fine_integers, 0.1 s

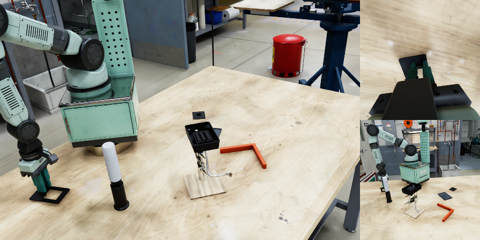R 267 -188 26, 0 0 -100, -94 33 0, 17. Camera 1174 269 727, -87 2 -49, 7 99 -9
26663,-18770,2586,18156,-25588,16,1740

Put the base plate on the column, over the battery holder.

26763,-18778,3186,18167,-25576,9,954
